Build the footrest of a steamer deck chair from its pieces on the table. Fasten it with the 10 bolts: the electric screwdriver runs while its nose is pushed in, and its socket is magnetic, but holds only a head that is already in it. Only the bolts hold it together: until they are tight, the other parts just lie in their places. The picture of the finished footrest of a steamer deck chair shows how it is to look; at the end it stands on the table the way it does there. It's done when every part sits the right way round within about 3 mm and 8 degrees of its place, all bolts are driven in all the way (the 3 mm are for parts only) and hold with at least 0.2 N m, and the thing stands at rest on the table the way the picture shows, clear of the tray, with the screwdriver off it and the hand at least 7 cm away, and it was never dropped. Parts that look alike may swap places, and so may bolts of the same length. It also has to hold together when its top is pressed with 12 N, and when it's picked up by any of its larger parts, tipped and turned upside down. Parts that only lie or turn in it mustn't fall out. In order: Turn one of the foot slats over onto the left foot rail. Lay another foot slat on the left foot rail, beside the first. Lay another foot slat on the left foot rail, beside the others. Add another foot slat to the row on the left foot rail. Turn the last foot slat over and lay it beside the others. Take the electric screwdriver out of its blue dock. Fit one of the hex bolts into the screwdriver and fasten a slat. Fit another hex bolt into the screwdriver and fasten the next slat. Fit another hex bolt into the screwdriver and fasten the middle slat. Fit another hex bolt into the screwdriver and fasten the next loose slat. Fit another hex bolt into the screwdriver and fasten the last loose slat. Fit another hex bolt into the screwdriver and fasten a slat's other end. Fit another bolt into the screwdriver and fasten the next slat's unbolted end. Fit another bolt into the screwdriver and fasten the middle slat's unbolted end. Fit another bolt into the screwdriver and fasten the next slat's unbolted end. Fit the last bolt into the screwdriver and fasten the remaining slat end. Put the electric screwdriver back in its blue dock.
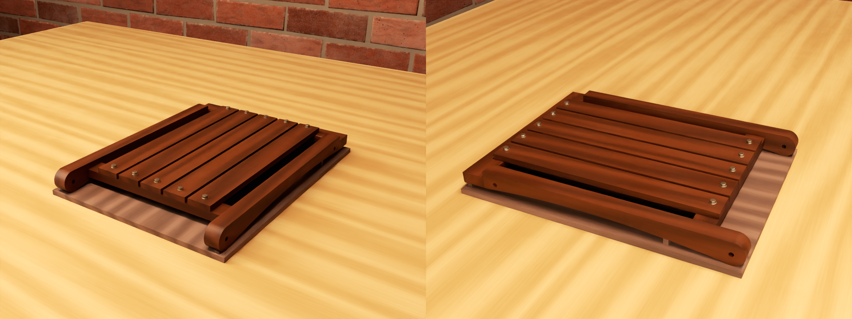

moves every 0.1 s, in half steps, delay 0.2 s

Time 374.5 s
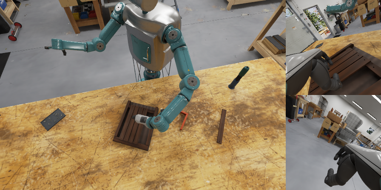C557 R338700491480597514503486599021t516522606i517572608m507544574e411681486 L492721344492597523595514473020t517477606i517429608m507456574e562666377

R483506507488482496500
R476506508487474496500e489518533
R473502506484466497500e487520540
R471498503484458499500e486522546
R472492497484450499500e488522551
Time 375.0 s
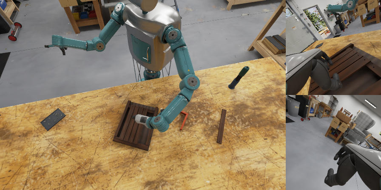C557 R333701493482598500483497598021t516522606i517572608m507544574e408684493 L492721344492597523595514473020t517477606i517429608m507456574e562666377

R475486492486442502500e487522557
R481480483489434504500e488522561
R490474474495426507500e487522565
R504470466499418508500e489520569
R519470459503412509500e490516571
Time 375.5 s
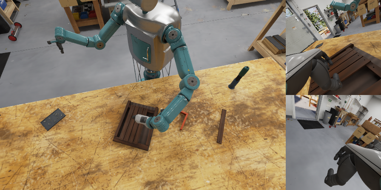C557 R327697488486597480433505574021t516522606i517572608m507544574e405690508 L492721344492597523595514473020t517477606i517429608m507456574e562666377

R536472451506408511500e494510574
R555478448512406512500e494508574
R574484447514404510500e495504570
R587492450517406509500e497500566
R599500455517408509500e497496564
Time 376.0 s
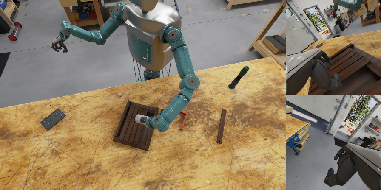C557 R339691476494598481400493499021t516522606i517572608m507544574e403693527 L492721344492597523595514473020t517477606i517429608m507456574e562666377

R605508465515412507500e498494561
R605514475516420503500e499492553
R602516484514428500500e498490546
R597516492512436500500e499490540
R585516498511446498500
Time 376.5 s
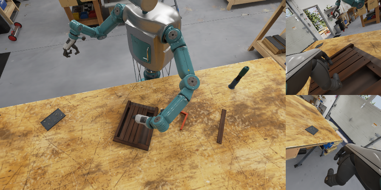C557 R366693467497600494430494429021t516522606i517572608m507544574e403691542 L492721344492597523595514473020t517477606i517429608m507456574e562666377

R569514501509456497500e500490526
R550510502505468497500
R530506503503480496500
R514504502
hold
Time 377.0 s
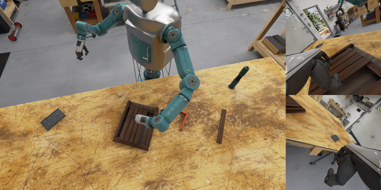C557 R383696468500600500460500409021t516522606i517572608m507544574e403689548 L492721344492597523595514473020t517477606i517429608m507456574e562666377

hold
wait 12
B500500501
B498501508
B496503520
B494504534
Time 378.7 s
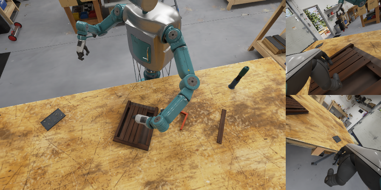C557 R383696467500600500460500408021t516522606i517572608m507544574e403689547 L492721344492597523595514473020t517477606i517429608m507456574e563666377

R502498498 B492505546
B489506556
B487507564
B486508570
B486508573
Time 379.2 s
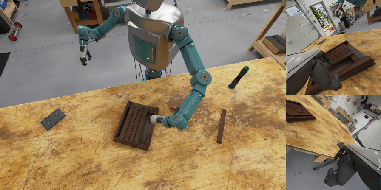C557 R396696448500600500476500403021t516522606i517572608m507544574e402689527 L523721344489597522598514489020t517477606i517429608m507456574e591666389

B486508574
B486508572
B487508568
B489507561
B490506552
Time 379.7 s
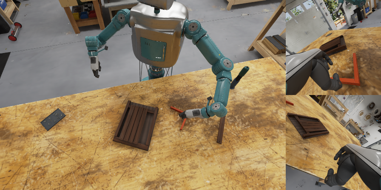C557 R424696420500600500503500400021t516522606i517572608m507544574e408689498 L575721355483597518598514516020t517477606i517429608m507456574e627666417

B492504541
B495503528
B497502515
hold
hold
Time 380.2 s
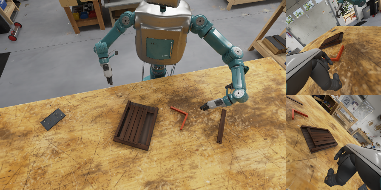C557 R443696408500600500519500402021t516522606i517572608m507544574e414689484 L602721367480597515594514532020t517477606i517429608m507456574e642666434

hold
hold
hold
hold
hold
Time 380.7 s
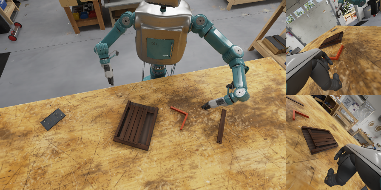C557 R443696407500600500519500402021t516522606i517572608m507544574e414689485 L603721368481597515594514532020t517477606i517429608m507456574e642666434

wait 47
L502502498500494500500
L505502495500486500500t500502500i500498500
L510504491498474502500
L512506486498462502500
L517510483498450502500
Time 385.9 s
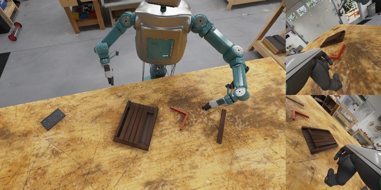C557 R443696407500600500519500402021t516522606i517572608m507544574e414689485 L604721366479597512590514541022t517479606i517427608m507456574e644666437

L519512481498442502500
L520512479497440504500
L520510479497440504500
L520512479500440502500
L520512479502442502500
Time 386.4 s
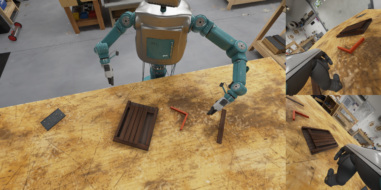C557 R443696407500600500519500402021t516522606i517572608m507544574e414689485 L609724361474597499558517580023t517479607i517427608m507456574e652664446

L520510479501444504500
L517508481501448504500
L515508482501448504500
L516508478503444505500
L518508475503440505500
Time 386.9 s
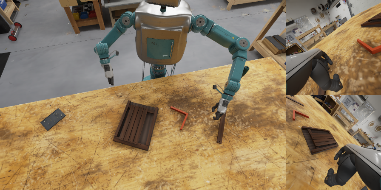C557 R443696407500600500519500402021t516522606i517572608m507544574e414689485 L613727355475596488512516598023t517479607i517427608m507456574e654661448

L521510473505438505500
L525510474506438503500
L525510474508438501500
L523508473510438502500
L521510473512440502500
